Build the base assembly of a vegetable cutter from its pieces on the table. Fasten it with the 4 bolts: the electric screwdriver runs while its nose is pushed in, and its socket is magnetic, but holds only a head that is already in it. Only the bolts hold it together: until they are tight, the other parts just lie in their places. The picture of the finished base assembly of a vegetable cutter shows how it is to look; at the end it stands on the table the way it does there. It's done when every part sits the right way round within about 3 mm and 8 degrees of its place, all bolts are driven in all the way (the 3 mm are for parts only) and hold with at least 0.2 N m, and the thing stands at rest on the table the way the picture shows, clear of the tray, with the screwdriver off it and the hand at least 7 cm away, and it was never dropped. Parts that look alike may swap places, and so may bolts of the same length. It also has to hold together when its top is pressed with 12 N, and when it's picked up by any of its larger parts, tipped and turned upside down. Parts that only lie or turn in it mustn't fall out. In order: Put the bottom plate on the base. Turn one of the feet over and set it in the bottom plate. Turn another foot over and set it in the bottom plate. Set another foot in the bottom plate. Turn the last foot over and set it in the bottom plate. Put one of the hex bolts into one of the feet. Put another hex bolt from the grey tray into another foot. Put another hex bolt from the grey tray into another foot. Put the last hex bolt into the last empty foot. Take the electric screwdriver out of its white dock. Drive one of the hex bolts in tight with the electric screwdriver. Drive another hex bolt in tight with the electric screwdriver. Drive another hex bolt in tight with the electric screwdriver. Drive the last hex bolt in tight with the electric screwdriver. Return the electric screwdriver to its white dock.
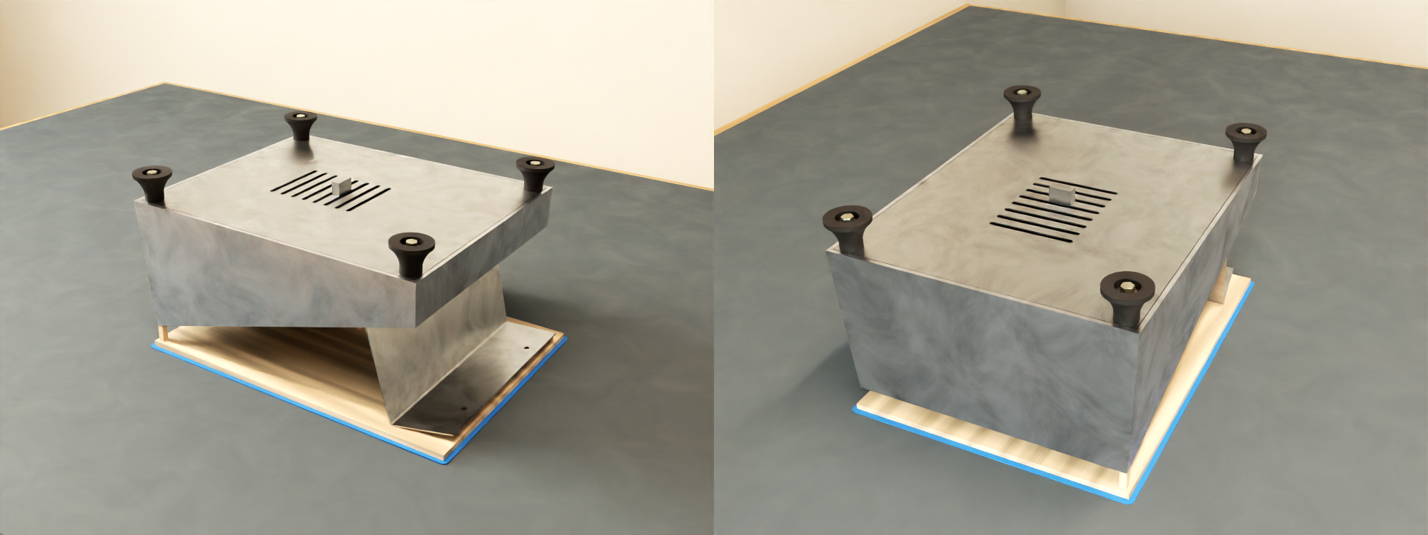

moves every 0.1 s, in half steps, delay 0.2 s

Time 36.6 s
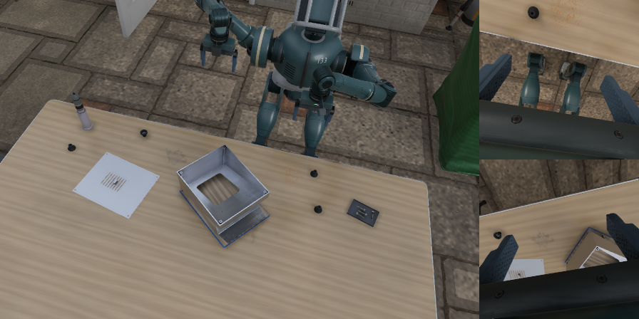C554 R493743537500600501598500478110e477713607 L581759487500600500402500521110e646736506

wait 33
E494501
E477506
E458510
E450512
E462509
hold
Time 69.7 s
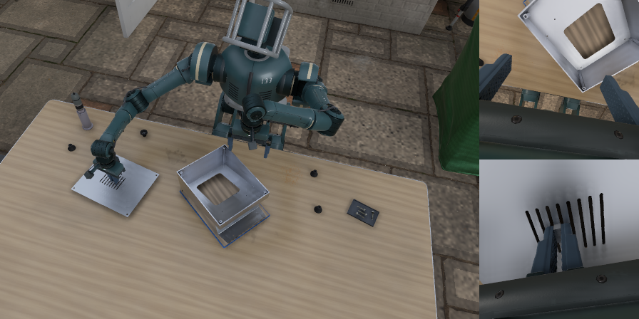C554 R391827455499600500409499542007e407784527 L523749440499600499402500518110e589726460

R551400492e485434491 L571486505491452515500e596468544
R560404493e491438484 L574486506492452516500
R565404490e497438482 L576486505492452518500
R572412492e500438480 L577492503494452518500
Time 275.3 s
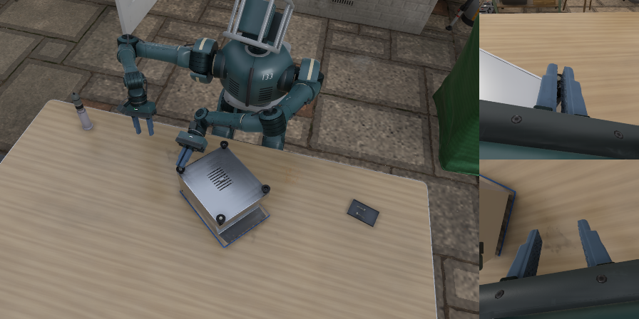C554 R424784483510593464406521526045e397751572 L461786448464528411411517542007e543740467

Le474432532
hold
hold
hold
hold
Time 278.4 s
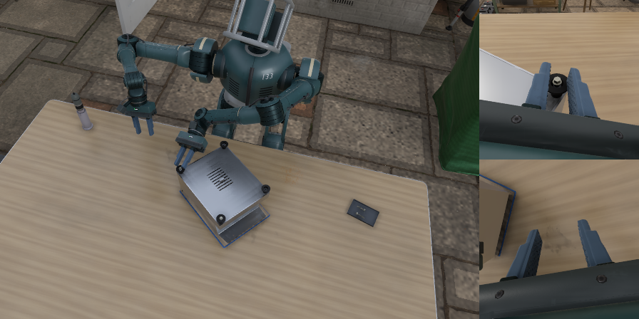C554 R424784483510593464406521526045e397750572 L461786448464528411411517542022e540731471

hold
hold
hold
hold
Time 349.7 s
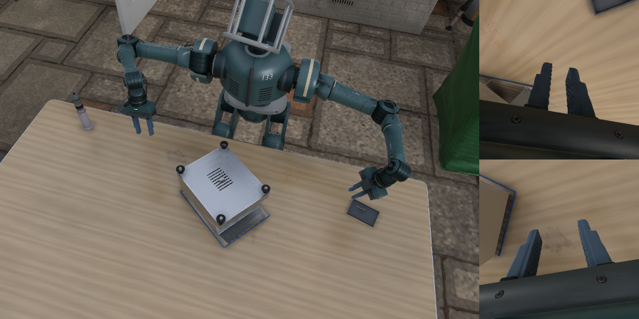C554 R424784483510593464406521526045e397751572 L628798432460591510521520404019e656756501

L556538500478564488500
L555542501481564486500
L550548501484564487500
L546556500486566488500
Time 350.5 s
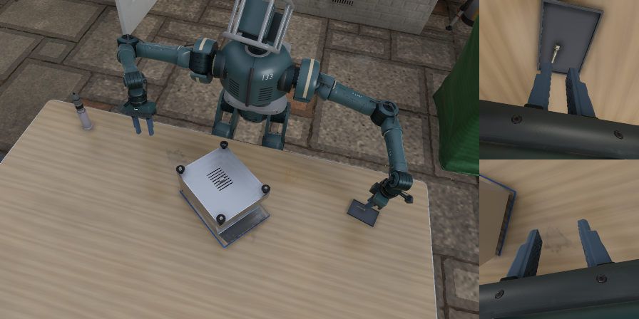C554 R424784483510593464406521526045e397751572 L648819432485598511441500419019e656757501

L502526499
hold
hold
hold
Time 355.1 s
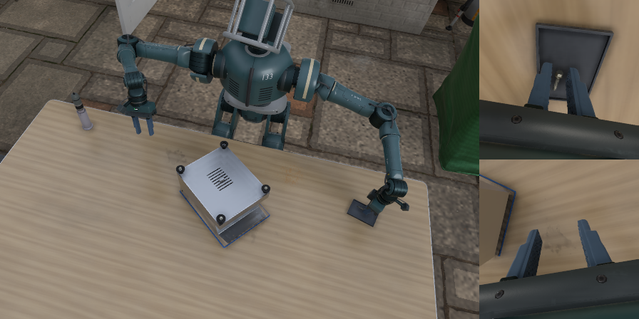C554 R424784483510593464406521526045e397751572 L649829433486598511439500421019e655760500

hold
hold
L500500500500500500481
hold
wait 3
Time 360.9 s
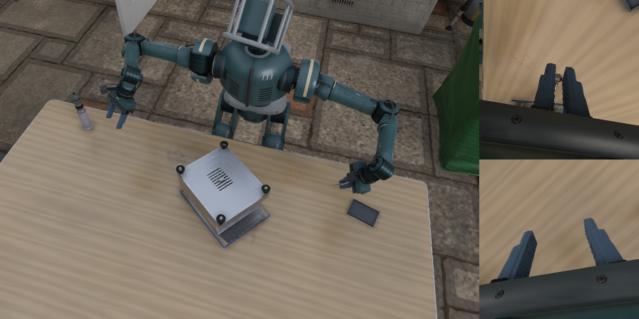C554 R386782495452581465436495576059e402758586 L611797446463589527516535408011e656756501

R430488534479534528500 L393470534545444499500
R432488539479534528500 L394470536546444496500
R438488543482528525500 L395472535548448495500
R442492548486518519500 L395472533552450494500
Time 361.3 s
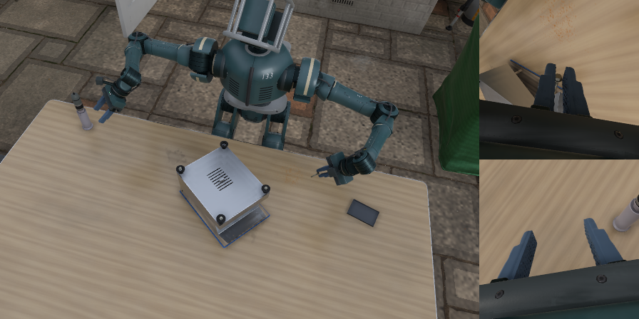C554 R371780502429564471459496591059e405760592 L588790453450579536550560437011e653757497

R450496557491510510500e536528550 L392472532553452493500
R460498564495504504500 L390472533553454493500
R471502571 L392476532554456490500
R480506578 L396480530558458489500
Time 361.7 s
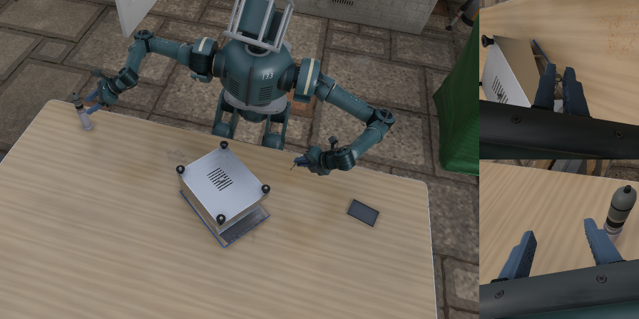C554 R360778514419553475470501596059e412765602 L566784460440567544568572483011e649761489

R489512572e555522553 L396480532558460489500
R492520560 L395478535560462488500e463514459
R486526538 L395480535561466485500
R474530520 L394482536561468485500
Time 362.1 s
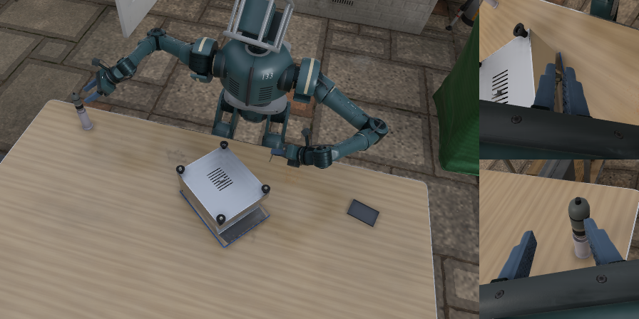C554 R356780529419553474470501596059e423770613 L543779467431553550571562533011e641765480

R467530503 L395484535561472485500
R465526495 L395486533563474485500
R471520493 L398490531555478486500
R480514493 L404496529545484488500
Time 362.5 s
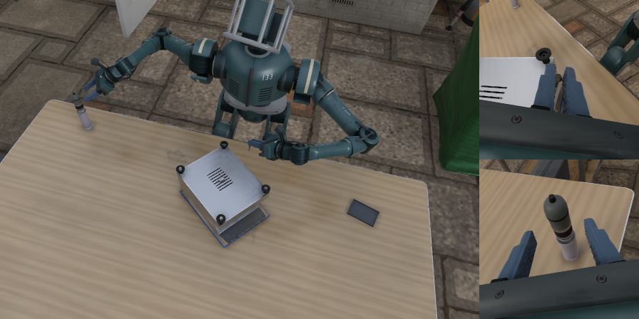C554 R350786532419552474470501596059e424770614 L521775475425537555565530570011e630768471

R490508496 L424504521527490493500
R497502497 L448514511512494497500
L473522503
L490526502
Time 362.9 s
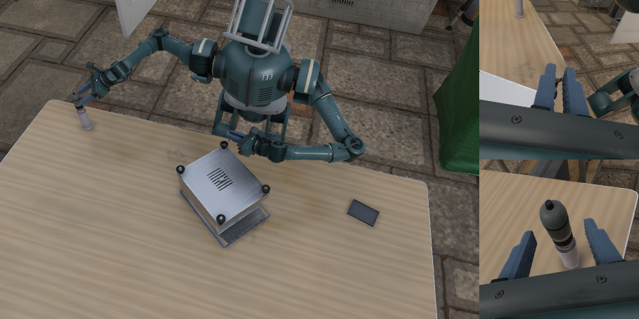C554 R346789531419553475471501596059e422770612 L503775481422527556559504581011e618771465

L500520500500500500500
L500510500
hold
hold
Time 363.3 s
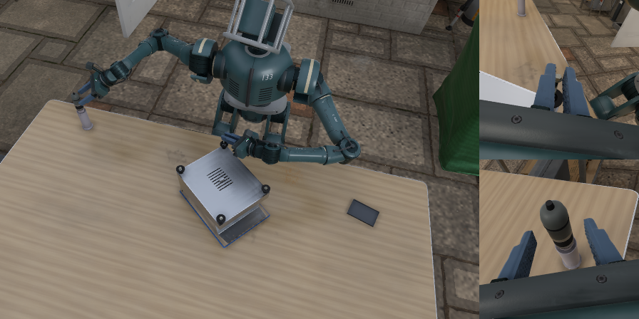C554 R346788531419552474470501596059e422770612 L500779481421527556559504581011e617773465

hold
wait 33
L502504499
L502508499
L501510497
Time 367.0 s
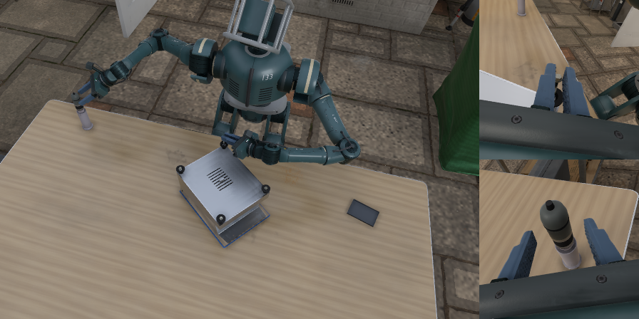C554 R346788531419552474470501596059e422770612 L500779481421527556559504581011e617773465

L501510497
L502508499
L500508500
L500508500
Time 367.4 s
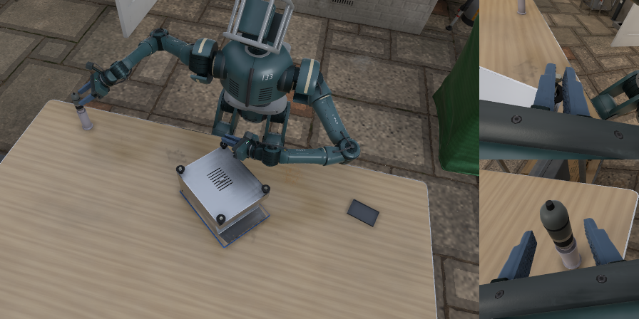C554 R346788531419552474470501596059e422770612 L501781481421527556559504581011e617774465

L500508500
L500510500
L500510500
L500510500
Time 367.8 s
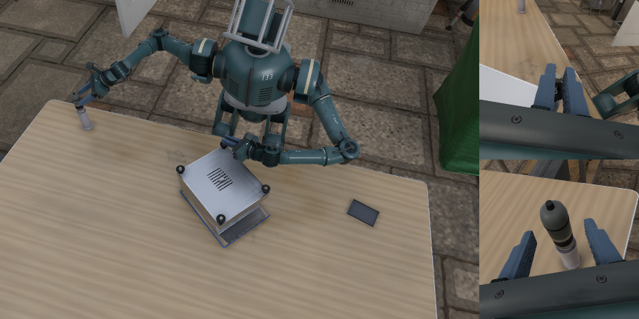C554 R346788531419552474470501596059e422770612 L501783481421527556559504581011e617775466

L501510502
L501510502
L500508500
L500506500
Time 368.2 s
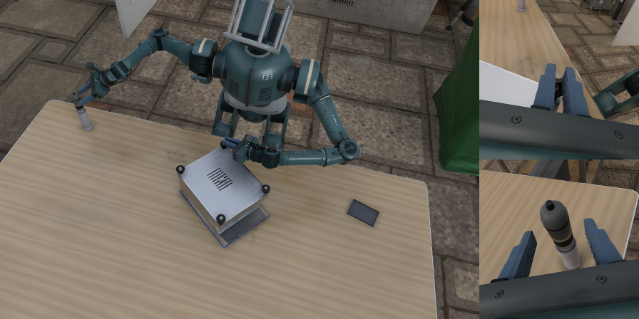C554 R346788531419552474470501596059e422770612 L501785481421527556559504581011e617776466

L500506500
L500506500
L500506500
hold
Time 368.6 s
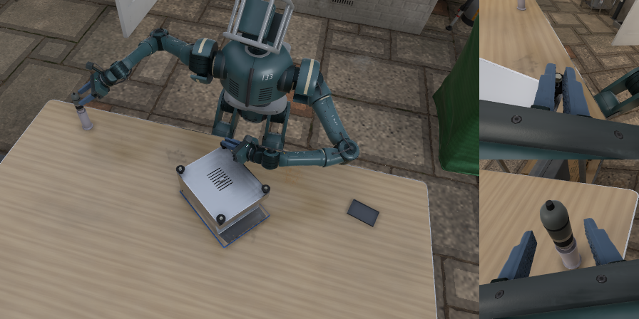C554 R346788531419552474470501596059e422770612 L501787481421527556559504581011e617777466

L500502500
hold
hold
Le501486497
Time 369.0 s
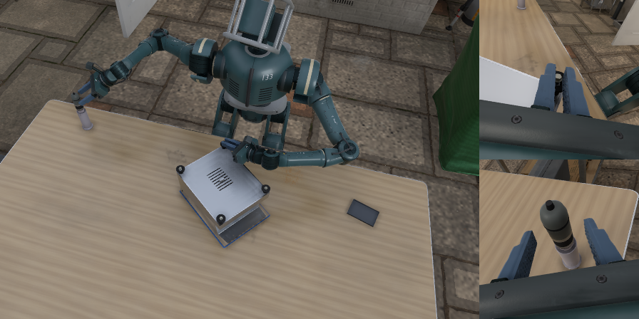C554 R346788531419552474470501596059e422770612 L501787481421527556559504581011e617777466

Re502506499
hold
L500502500
hold
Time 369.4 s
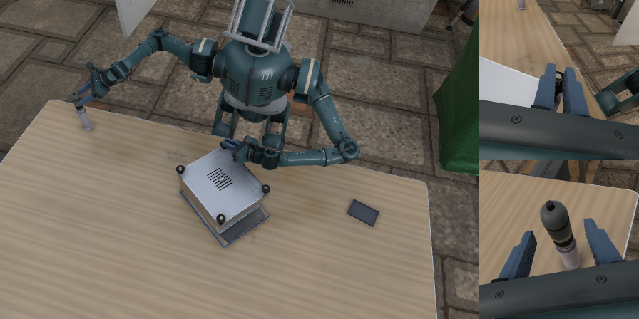C554 R346789531419552474470501596059e423770612 L501787481421527556559504581011e617775466

hold
hold
hold
hold
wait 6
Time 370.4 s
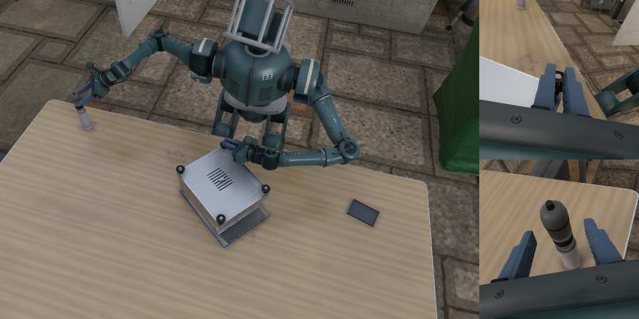C554 R346788531419552474470501596059e423770612 L501787481421527556559504581011e617775466

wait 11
L500500500500500500515
L500500500500500500511
hold
hold
hold
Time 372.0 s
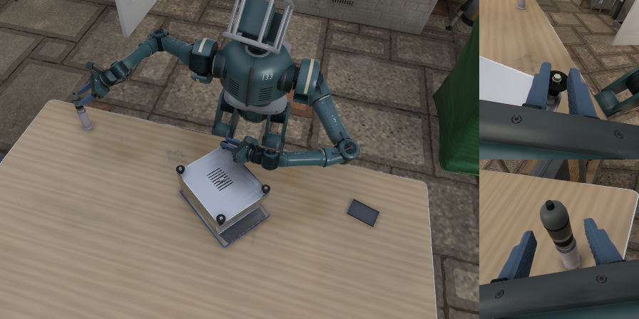C554 R346788531419552474470501596059e423770612 L501787481421527556559504581022e617775466

hold
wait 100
R498502501
R490506498
R482512494
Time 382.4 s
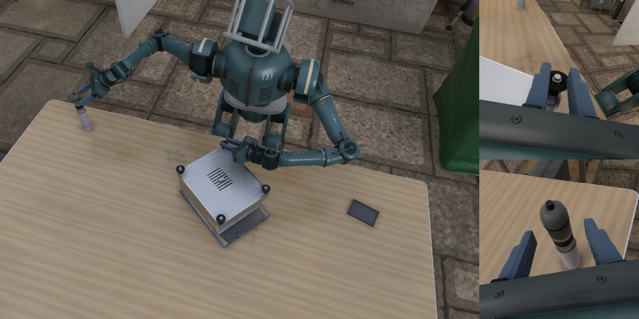C554 R346788531419552474470501596059e423770612 L501787481421527556559504581022e617775466

R476516490
R475518491
R479514491
R482512494
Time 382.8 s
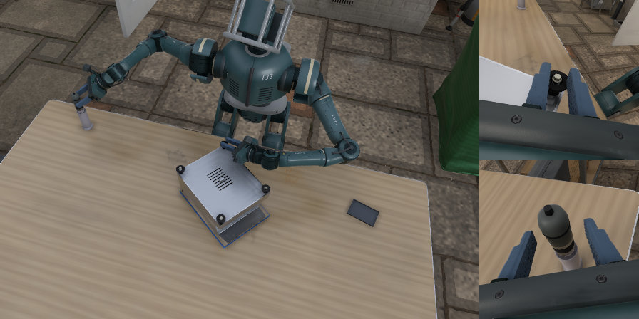C554 R342791530419553475471501596059e421770611 L501787481421527556559504581022e617775466

R485510495
R487508495
R492504497
hold
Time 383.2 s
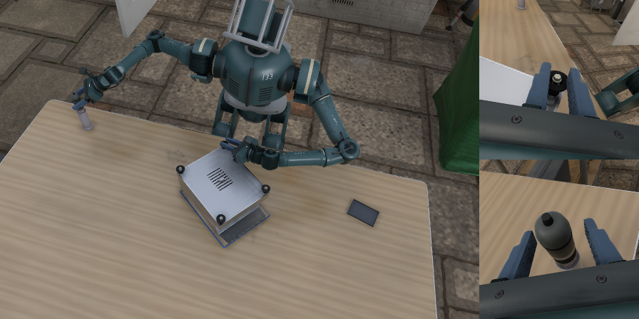C554 R338794528419553474470501596059e418770608 L501787481421527556559504581022e617775466

hold
R500500500500500500460
R500500500500500500460
R500500500500500500460
R500500500500500500460
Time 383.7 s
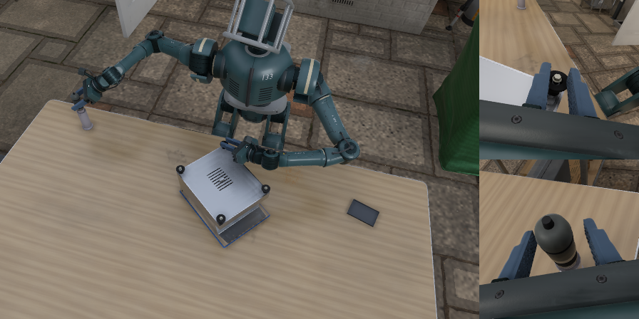C554 R338794528419552474470501596054e418770608 L501787481421527556559504581022e617775466

R500500500500500500464
hold
hold
hold
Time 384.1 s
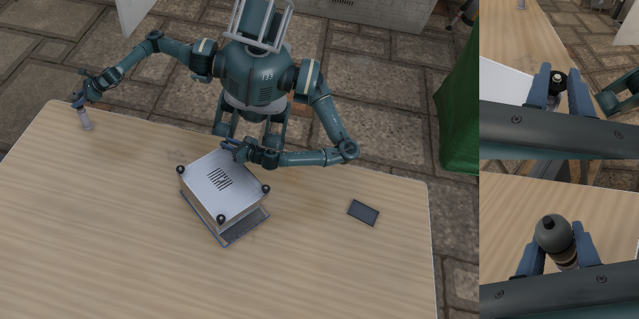C554 R338794528419552474470501596032e418770608 L501787481421527556559504581022e617775466

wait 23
R500492500 L500494500
R500476500 L501484502
R500452500 L504474500
R502436499e493494494 L513466499
R502430499 L529466497
R502428499 L547472493
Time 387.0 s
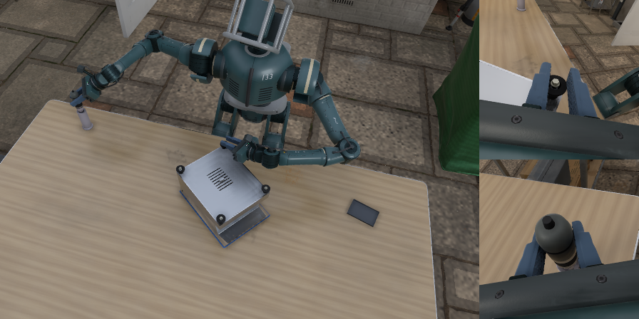C554 R338788528419553475470501596032e417768608 L501784481421527556559504581022e619773466

R502428499 L564480493
R500428500 L575486493
R504424498501498502500e484492483 L579492493
R511416495501494502500 L580498490
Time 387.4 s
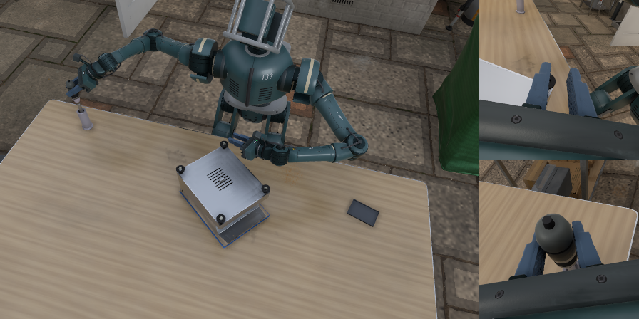C554 R338773528419553474470501595032e415765606 L512778480421527555558504581022e629769471

R526408489500486500500 L580500490
R544408482500474500500e488496486 L582500490
R563418474500462500500 L582502490
R576430469498454501500 L582506490
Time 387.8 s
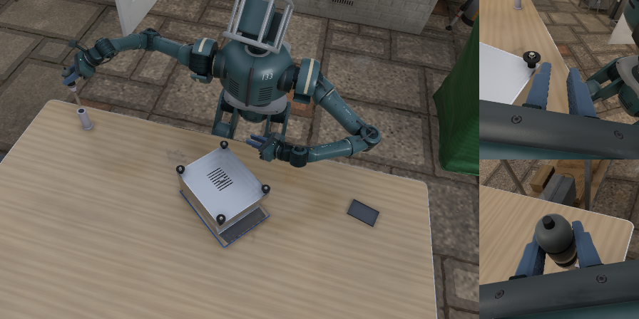C554 R342755527421553469463500593032e412764602 L529777478421527555558504581022e642766481

R585442465498450501500 L580508490
R592448462501448502500e492506486 L580506490
R596456460500450500500 L579504491
R600460460500450500500 L577504492
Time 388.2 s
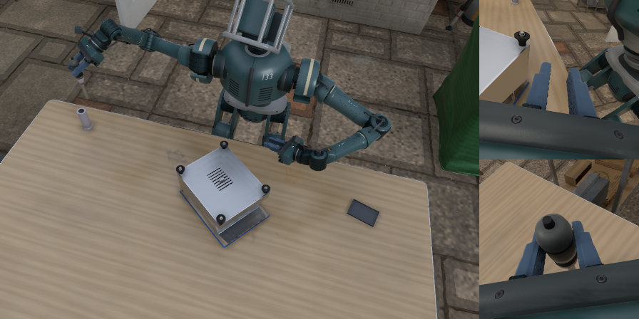C554 R359741520436553444434501575032e411764601 L547779476421527555558504581022e651762492

R606466463500448500500e486498482 L579504491
R608470464500448500500 L579502491
R608476464499448498500 L572502492
R612480462499448498500e485494474 L566502492
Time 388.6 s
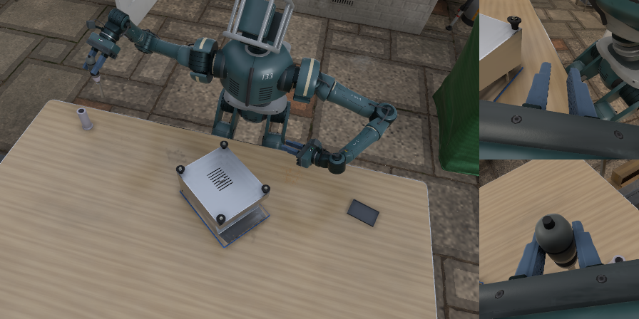C554 R380733512460553425411500547032e408764597 L564779474421527555558504581022e656757501

R611484465500448500500 L550502494
R610486463500448500500 L533500497
R611490465499448498500 L519500499
R612492468499450498500e482484468
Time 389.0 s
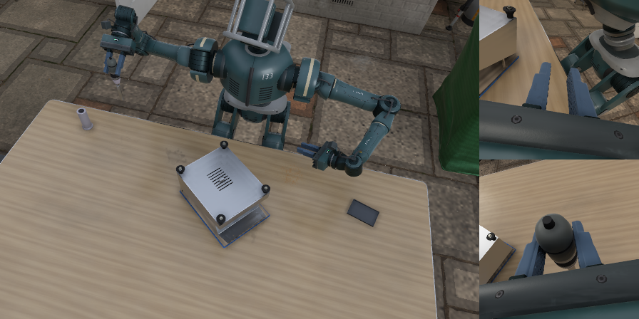C554 R401729505487553416401500515032e405762593 L575779472421527555558504581022e657754505

R615494469499450498500
R617494469500448500500
R613498470502448499500
R614500472501448497500
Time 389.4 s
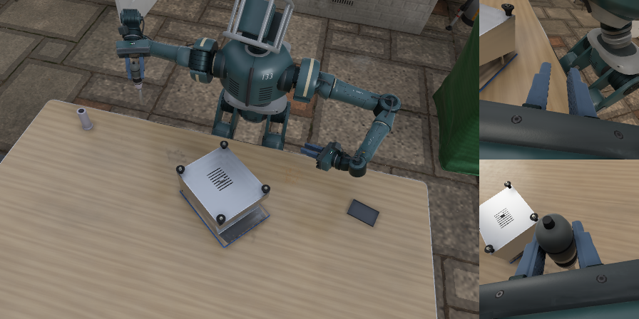C554 R425728498518553417402500478032e402758587 L578779472421527556558504581022e658754506

R614502472499448498500
R610506472499450498500
R608508473499450498500
R608512474501450497500
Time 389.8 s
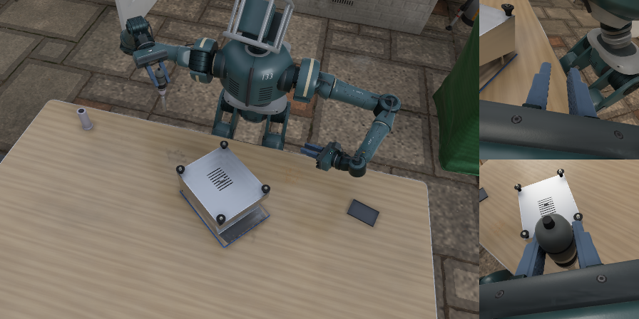C554 R452728492551553432420500440032e397749575 L578779472421527556559504581022e658754506

R607514477502448499500
R606518478502448499500e499456414
R598522476499450498500
R595526478499452498500
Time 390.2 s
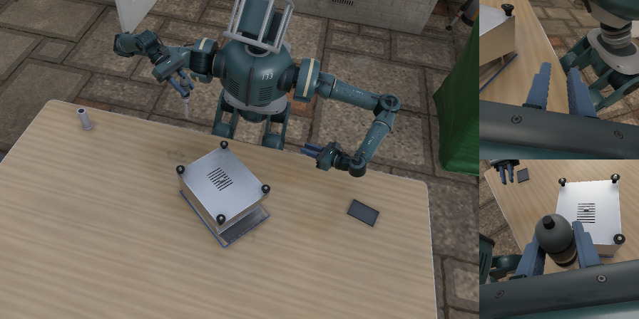C554 R475730487572554457448500414032e396740558 L578779472421527556559504581022e658754506

R593532479501454497500
R595540478501456497500
R582550479500466500500
R558558483500480500500
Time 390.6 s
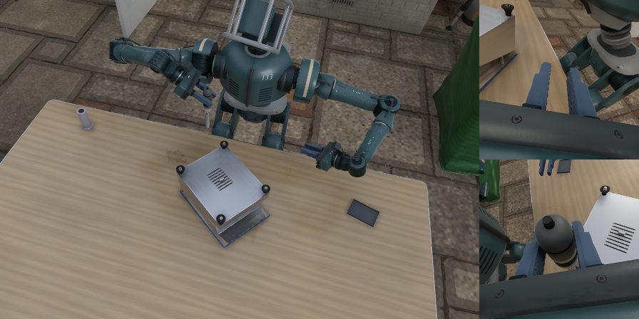C554 R493736483583553481478500403032e398735542 L578779472421527556559504581022e658754506

R532554489
R513542495
R502528499500500500500
hold
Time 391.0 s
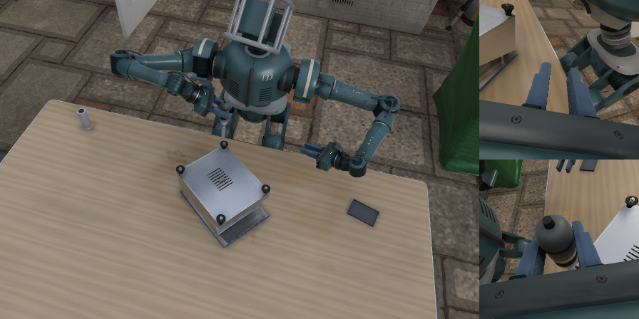C554 R506747480585553496495500400032e403736527 L578779472421527556559504581022e658754506

hold
hold
hold
hold
hold
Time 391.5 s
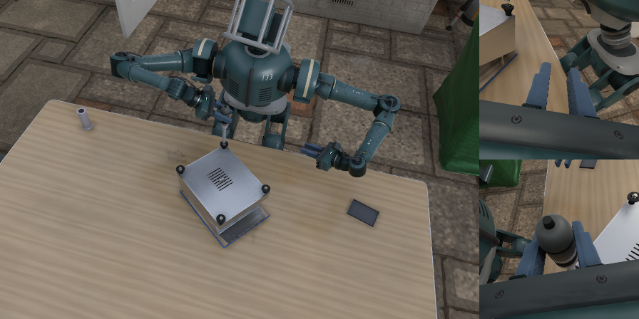C554 R507750480585553496495500400032e402737527 L578779472421527556559504581022e658754506

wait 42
R500500500
R502504499
R502508499
R502510499
R500508500
R500508500
R500510500
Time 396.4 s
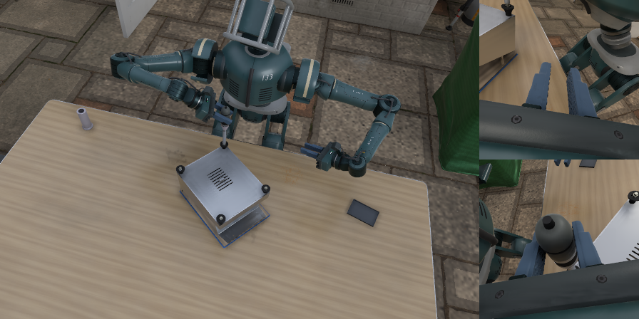C554 R507752480585553496495500400032e402738527 L578779472421527556559504581022e658754506

hold
hold
R500508500
hold
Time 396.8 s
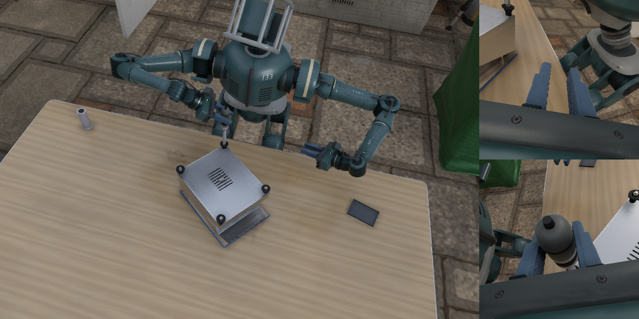C554 R507752480585553496495500400032e402738527 L578779472421527556559504581022e658754506

hold
R502508499
hold
hold
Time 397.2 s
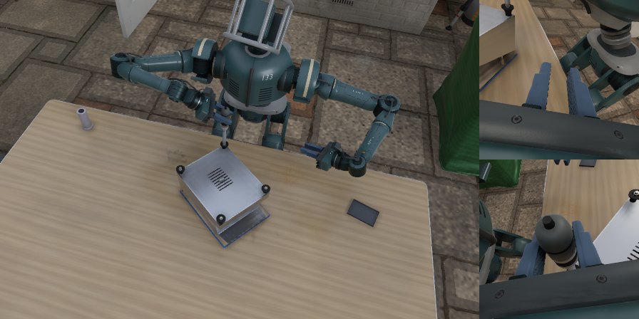C554 R507753480585552496495501400032e402738527 L578779472421527556559504581022e658754506

hold
hold
hold
hold
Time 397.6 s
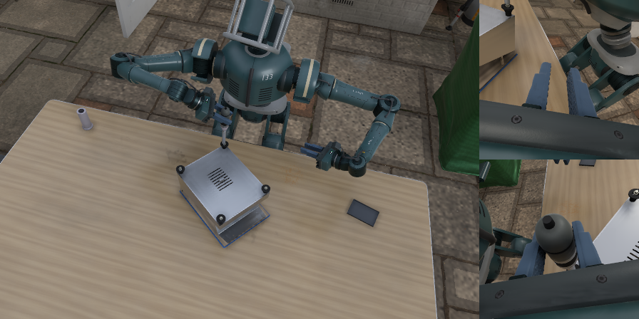C554 R507753480585553496495501400032e402738527 L578779472421527556559504581022e658754506

Re502562478
hold
hold
hold
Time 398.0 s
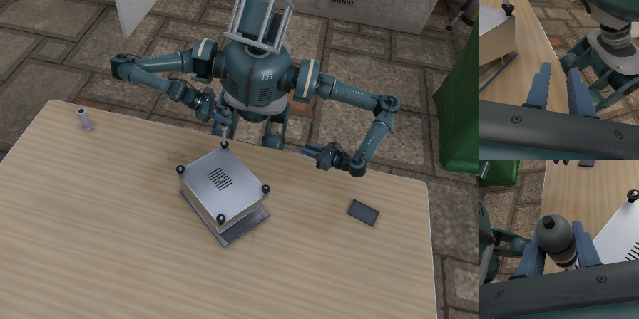C554 R507753480585553496495500400032e402746524 L578779472421527556559504581022e658754506

R499504498
R497496499
R498492501
hold
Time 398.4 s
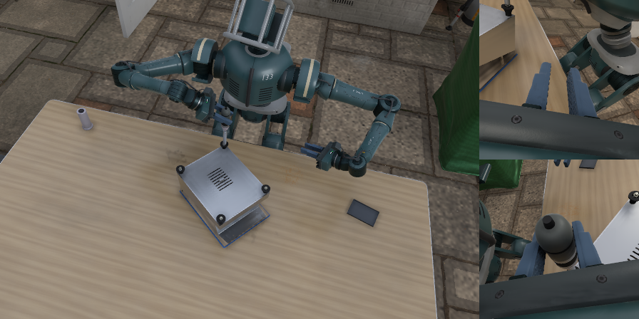C554 R507752479585552495495499400032e402746524 L578779472421527556559504581022e658754506

R502496499
hold
hold
hold
